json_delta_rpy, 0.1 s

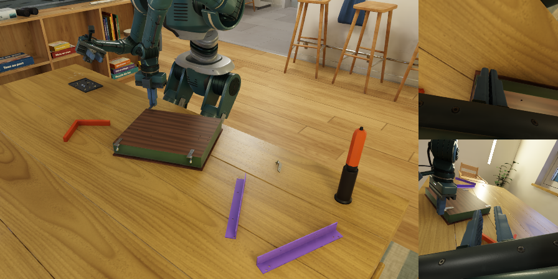R 392 -155 208, 34 94 0, 81 -30 50, 20. L 320 84 64, 0 1 -100, -43 90 1, 2. Base. Camera 1113 1070 661, -64 -56 -52, -66 75 0

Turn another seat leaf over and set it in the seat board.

{"left": {"position": {"x": -0.3, "y": 0.0, "z": -0.8}, "grip": 0.00}}
